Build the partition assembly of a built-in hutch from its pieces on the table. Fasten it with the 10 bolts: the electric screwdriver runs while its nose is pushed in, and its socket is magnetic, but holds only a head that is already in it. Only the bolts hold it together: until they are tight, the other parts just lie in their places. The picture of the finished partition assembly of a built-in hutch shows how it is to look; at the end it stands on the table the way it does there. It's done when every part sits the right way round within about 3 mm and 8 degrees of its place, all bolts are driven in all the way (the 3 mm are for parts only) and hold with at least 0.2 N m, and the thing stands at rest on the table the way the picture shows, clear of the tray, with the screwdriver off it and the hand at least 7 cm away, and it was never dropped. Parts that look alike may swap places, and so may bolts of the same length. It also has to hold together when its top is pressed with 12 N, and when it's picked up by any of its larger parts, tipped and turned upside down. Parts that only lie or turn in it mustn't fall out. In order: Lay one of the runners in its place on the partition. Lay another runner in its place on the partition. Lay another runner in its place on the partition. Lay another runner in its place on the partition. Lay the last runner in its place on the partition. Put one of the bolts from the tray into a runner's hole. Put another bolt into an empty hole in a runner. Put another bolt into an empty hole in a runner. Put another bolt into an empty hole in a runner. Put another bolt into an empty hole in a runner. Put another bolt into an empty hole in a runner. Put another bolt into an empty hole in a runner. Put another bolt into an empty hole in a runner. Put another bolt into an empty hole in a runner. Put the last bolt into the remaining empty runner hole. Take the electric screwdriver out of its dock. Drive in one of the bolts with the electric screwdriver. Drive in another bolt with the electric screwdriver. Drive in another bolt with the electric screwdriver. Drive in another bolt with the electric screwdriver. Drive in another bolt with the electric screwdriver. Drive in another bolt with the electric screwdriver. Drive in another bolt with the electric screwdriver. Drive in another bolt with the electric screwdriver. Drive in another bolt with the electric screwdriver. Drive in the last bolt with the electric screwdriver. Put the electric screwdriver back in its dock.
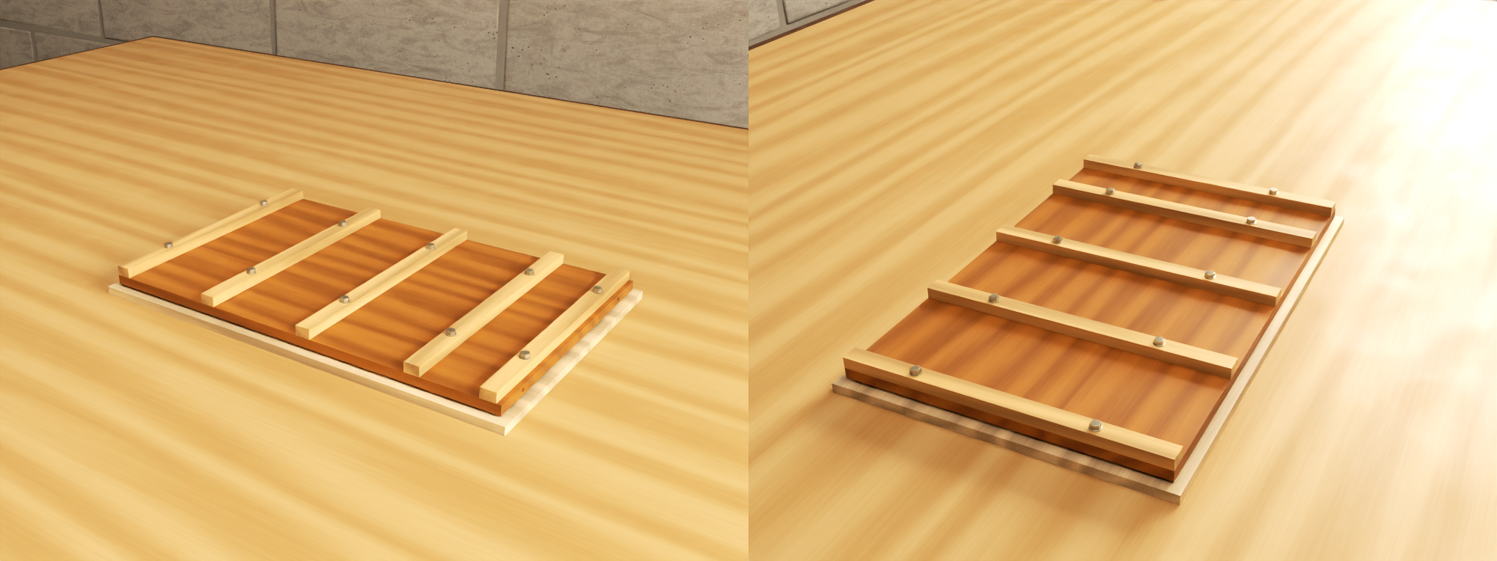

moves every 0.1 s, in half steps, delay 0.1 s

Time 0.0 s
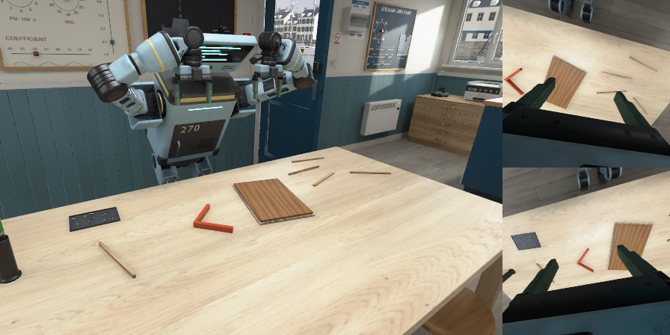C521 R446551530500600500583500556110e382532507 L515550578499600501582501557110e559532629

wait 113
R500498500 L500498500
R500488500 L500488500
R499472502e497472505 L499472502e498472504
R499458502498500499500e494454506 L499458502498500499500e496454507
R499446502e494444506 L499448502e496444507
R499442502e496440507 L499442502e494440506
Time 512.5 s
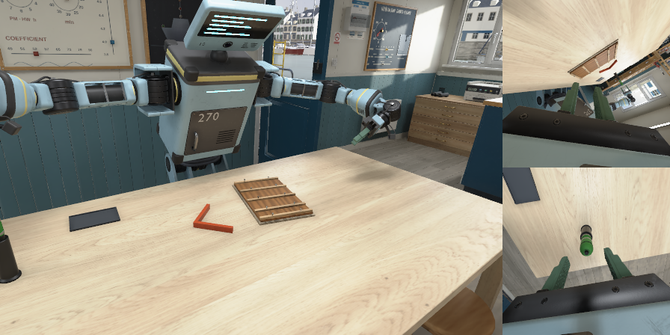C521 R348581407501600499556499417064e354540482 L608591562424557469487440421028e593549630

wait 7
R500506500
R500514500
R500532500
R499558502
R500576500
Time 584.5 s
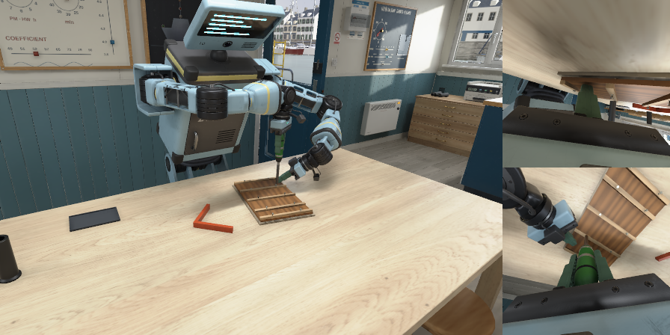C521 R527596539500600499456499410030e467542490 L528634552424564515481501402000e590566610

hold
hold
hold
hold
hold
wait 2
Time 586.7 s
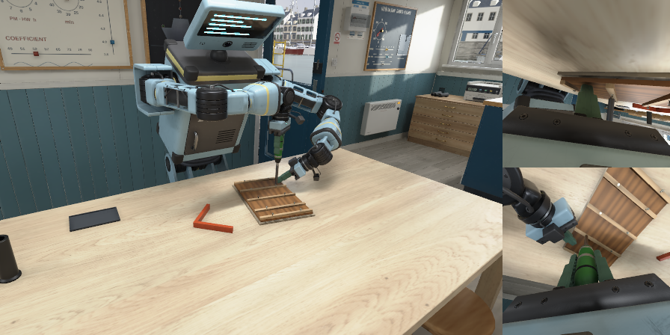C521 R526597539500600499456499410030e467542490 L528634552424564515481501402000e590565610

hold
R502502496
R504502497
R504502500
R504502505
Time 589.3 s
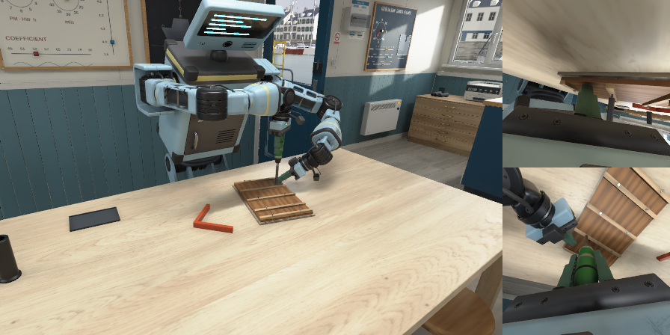C521 R527597539500600499456499410030e467543490 L528634552424564515481501402000e590566610

hold
hold
hold
R501500498
R499500497
hold
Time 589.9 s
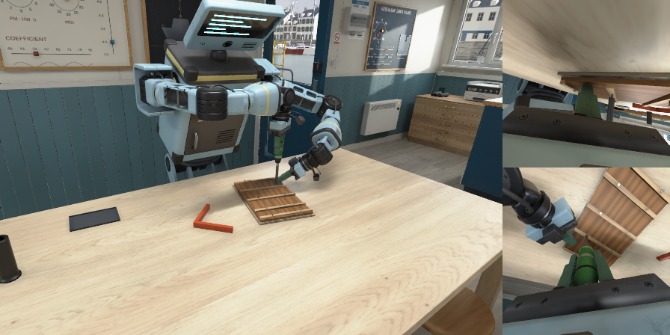C521 R527597539500600499457499410030e467543490 L528634552424564515481501402000e590566610

R500500500
R499500502
R501500503
hold
hold
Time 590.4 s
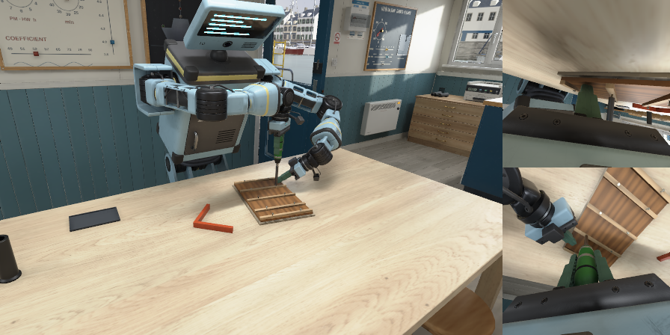C521 R526598539500600499456499410030e467543490 L528634552424564515481501402000e590566610

R504500500
R505500498
hold
R502500496
R500500496
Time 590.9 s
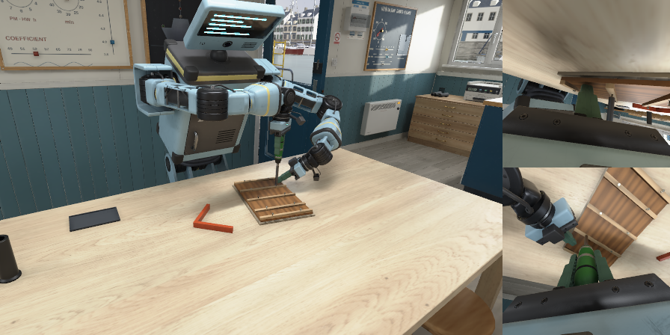C521 R527598539499600499457499410030e468543491 L528634552424564515481501402000e590566610

R497500496
R496500498
R496500500
R498500504
R500500504
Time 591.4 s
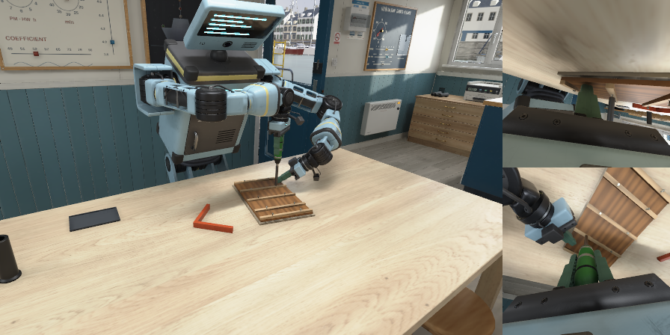C521 R526598539500600500457500410030e466543490 L528634552424564515481501402000e590566610

R503500504
R505500503
R506500501
R505500498
R504500497
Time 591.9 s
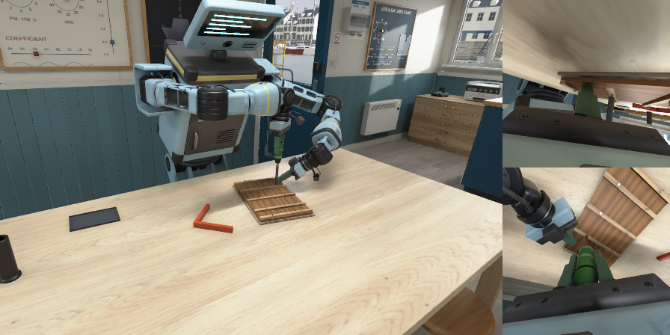C521 R527598540499600499457498410030e468543491 L528634552424564515481501402000e590566610

R502500496
R499500497
R498498499
hold
hold
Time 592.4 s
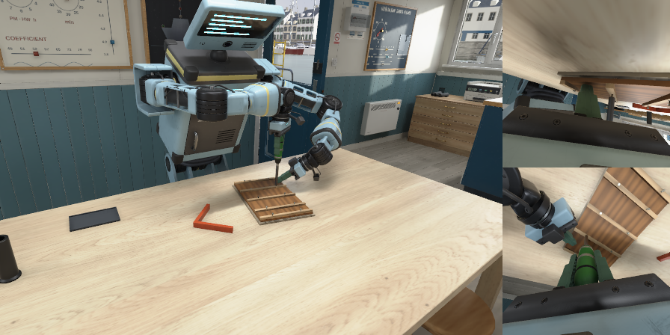C521 R526598539500600500456499410030e467543490 L528634552424564515481501402000e590566610

R502500501
hold
hold
hold
hold
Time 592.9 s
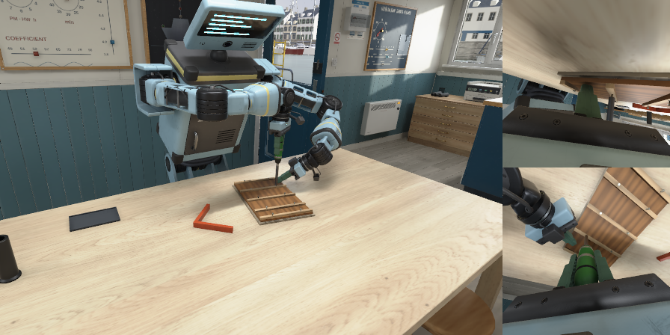C521 R526598539500600499456499410030e467543490 L528634552424564515481501402000e590566610

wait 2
R500502500
R500504500
R501506498
R501508498
R501510498
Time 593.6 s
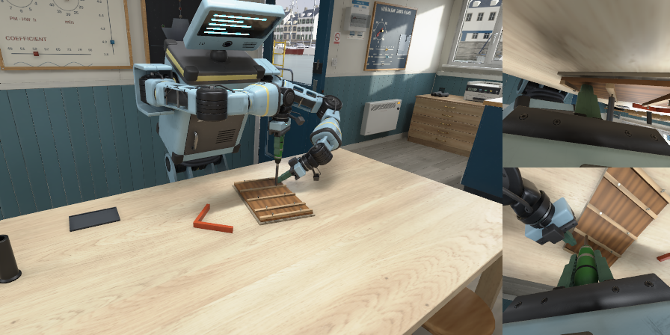C521 R526598539500600499457499410030e467543490 L528634552424564515481501402000e590565610

R500512500
R500512500
R501512498
hold
hold
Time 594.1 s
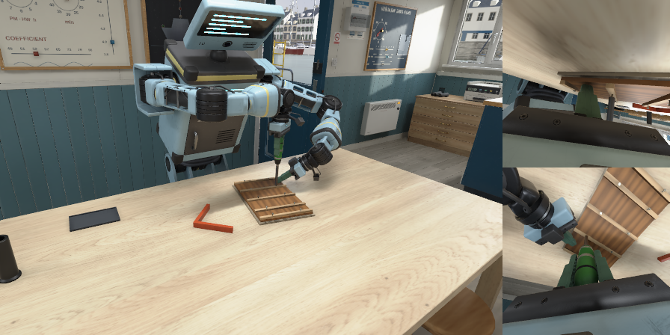C521 R526599539500600499457499410030e467543490 L528634552425564515481501402000e590565610

hold
R500510500
hold
hold
hold
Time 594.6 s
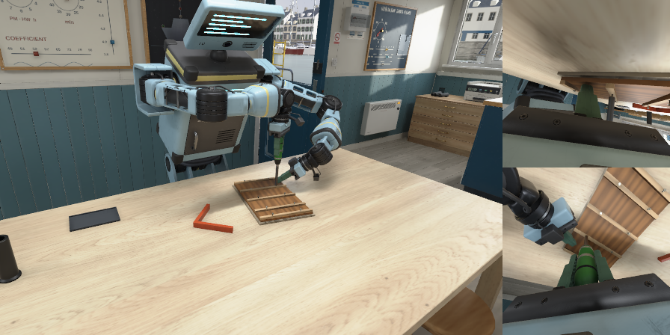C521 R526599539500600499456499410030e467543490 L528634552424564515481501402000e590566610

hold
R501510498
hold
R501510498
hold
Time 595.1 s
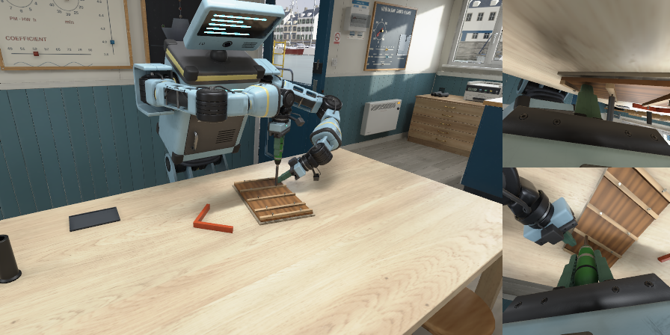C521 R526599539500600499457499410030e467543490 L528634552424564515481501402000e590566610

R501510498
hold
hold
hold
R501510498
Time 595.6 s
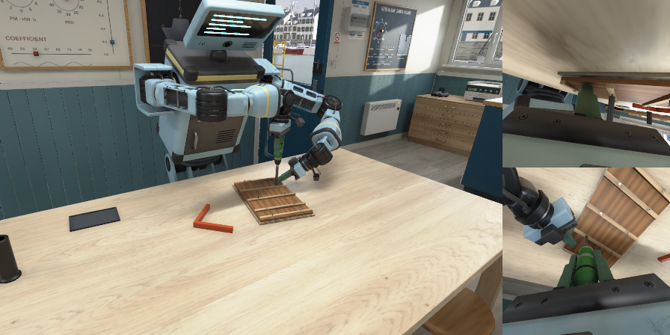C521 R526599539500600499457499410030e467544490 L528634552425564515481501402000e590566610

hold
R501512498
hold
R502510501
hold
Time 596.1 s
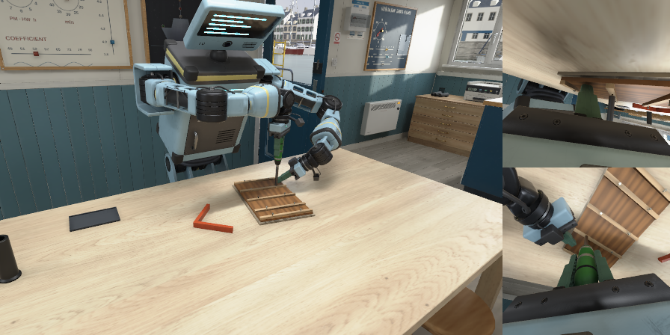C521 R526599539500600500457499410030e467544490 L528634552425564515481501402000e590566610

hold
R501510498
hold
hold
hold
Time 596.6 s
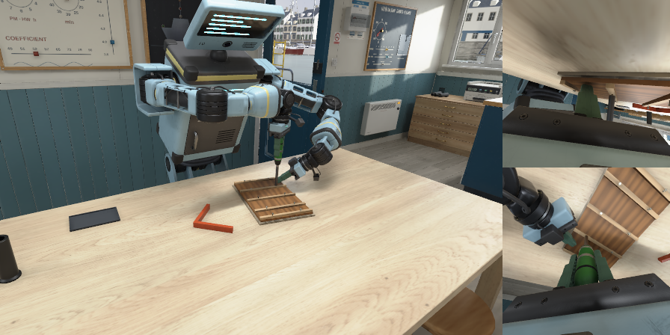C521 R526600539500600499457499410030e467544490 L528634552425564515481501402000e590566610

R501510498
hold
hold
hold
hold
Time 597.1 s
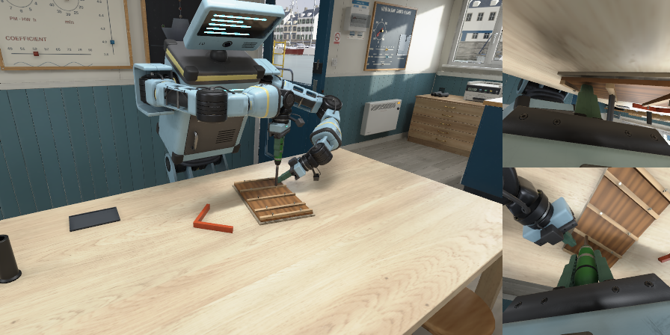C521 R526600539500600499457499410030e467544490 L528634552425564515481501402000e590566610

hold
R502510501
hold
R501510498
R501510498
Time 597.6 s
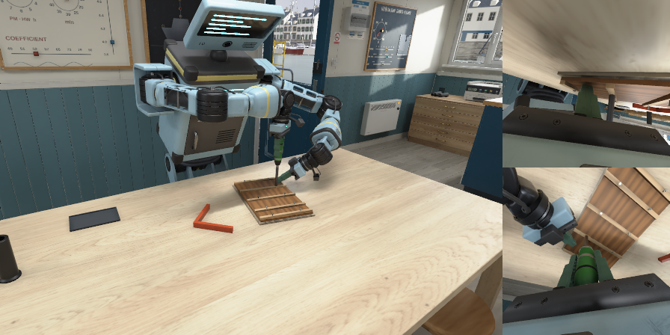C521 R527600540499600499457499410030e467544491 L528634552425564515481501402000e590566610

hold
hold
R501510498
hold
R501512498
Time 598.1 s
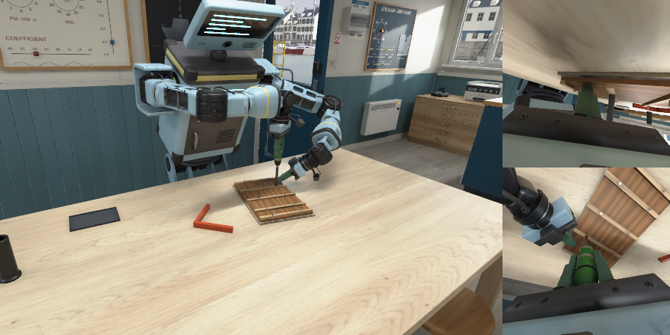C521 R526600539500600499457499410030e467544490 L528634552425564515481501402000e590566610

hold
hold
hold
hold
hold
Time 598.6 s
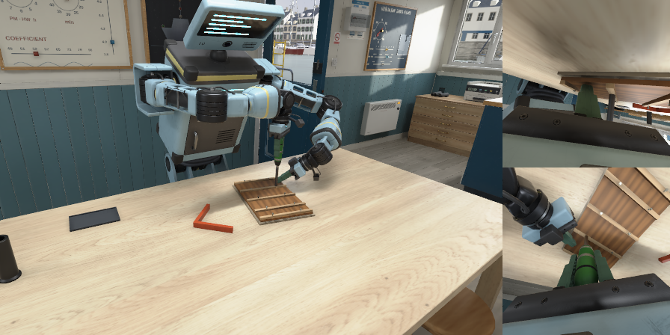C521 R526600539500600499457499410030e467544490 L528634552425564515481501402000e590566610

hold
hold
hold
hold
hold
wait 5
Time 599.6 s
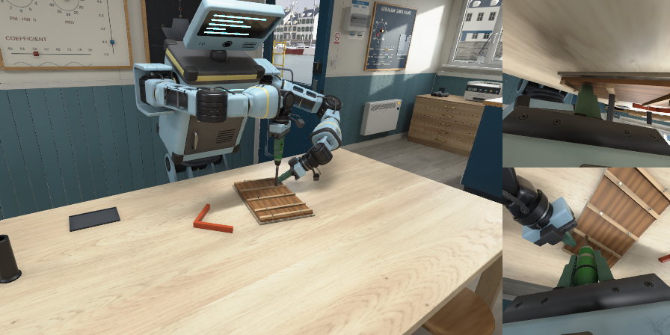C521 R526600539500600499457499410030e467544490 L528634552425564515481501402000e590566610

hold
hold
hold
hold
hold
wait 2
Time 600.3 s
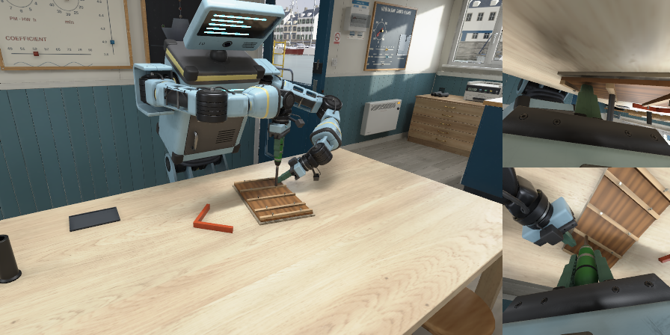C521 R526600539500600499457499410030e467544490 L528634552425564515481501402000e590566610

hold
hold
hold
hold
hold
hold
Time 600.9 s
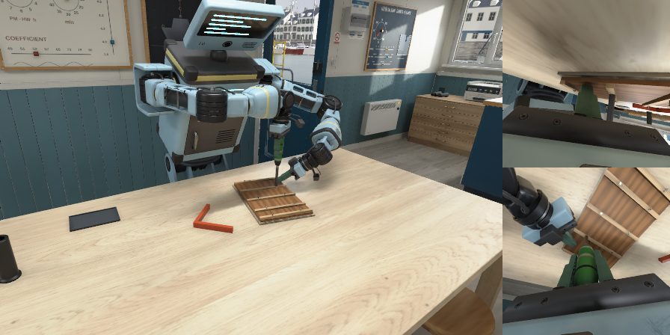C521 R526600539500600499457499410030e467544490 L528634552425564515481501402000e590566610

hold
hold
hold
hold
hold
hold
